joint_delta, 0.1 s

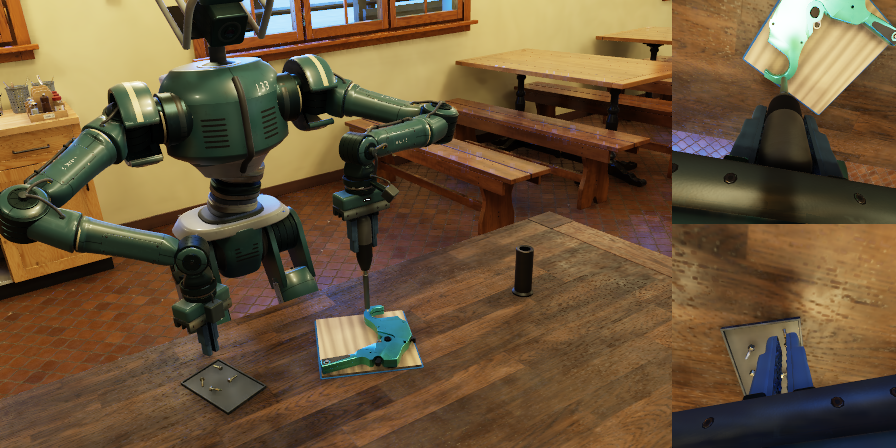R joints 68 53 -104 116 -117 69 46, 347 -209 52, 0 0 -100, -41 91 0, 7. L joints 71 42 -79 117 77 -94 73, 385 141 194, 0 0 -100, 0 -100 0, 36. Torso joints 442. Base. Camera 1383 -445 740, -81 43 -39, 49 87 -7

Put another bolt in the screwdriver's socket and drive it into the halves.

R500500500499502499499501 L494497495497491504501465
